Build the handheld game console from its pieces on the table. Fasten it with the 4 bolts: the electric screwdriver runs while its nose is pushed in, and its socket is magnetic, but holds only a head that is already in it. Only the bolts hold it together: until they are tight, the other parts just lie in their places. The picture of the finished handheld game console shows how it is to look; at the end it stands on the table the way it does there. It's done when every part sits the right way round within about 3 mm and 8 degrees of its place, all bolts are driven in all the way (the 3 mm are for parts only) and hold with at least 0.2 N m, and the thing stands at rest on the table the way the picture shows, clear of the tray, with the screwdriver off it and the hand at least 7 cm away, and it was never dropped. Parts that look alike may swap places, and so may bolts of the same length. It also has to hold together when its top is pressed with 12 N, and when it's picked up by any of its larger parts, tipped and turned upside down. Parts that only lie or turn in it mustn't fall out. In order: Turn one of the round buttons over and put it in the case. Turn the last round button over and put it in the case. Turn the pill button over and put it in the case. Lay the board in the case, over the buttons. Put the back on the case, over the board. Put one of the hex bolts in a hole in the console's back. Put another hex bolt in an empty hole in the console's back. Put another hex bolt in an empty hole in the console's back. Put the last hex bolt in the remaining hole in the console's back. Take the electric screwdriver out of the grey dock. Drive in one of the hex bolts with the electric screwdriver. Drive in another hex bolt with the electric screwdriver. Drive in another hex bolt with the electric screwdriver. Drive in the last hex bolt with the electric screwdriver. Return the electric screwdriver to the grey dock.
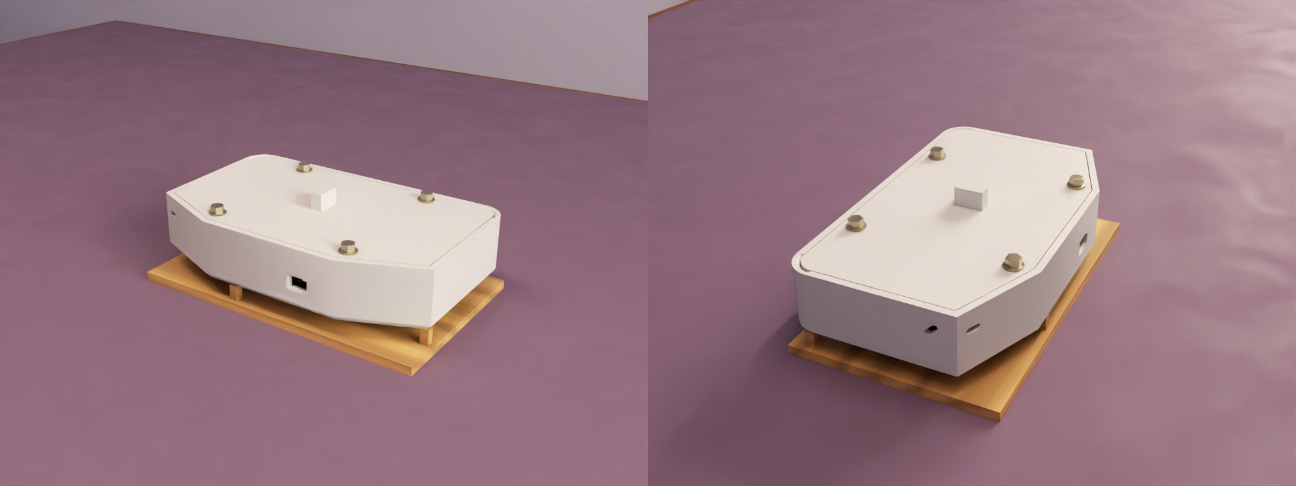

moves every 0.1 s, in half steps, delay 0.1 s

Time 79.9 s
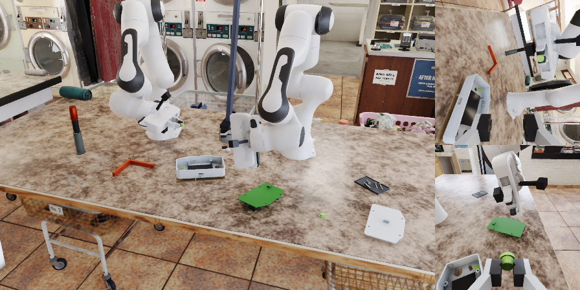C527 R468636566594517469469499405011e417543670 L504645552407518532492405530032e583545609

R536556504493500475500 L465504534541496513500
R535536498496500484500 L457500528527498509500
R532518495 L452500526517500505500
R521504494 L454498521
R509500497500500500500 L465500515
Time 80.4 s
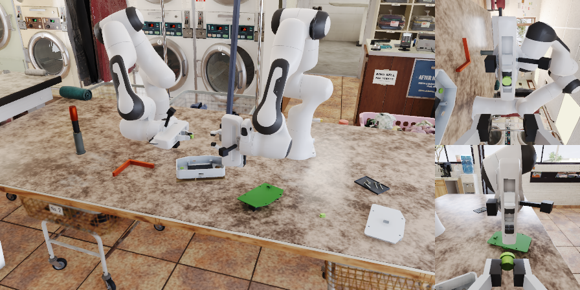C527 R477646566595500469469500405011e398556654 L492645560405501533499400500032e578548604

L479500507
L491502503500500500500
hold
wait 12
L498500501
L488500507
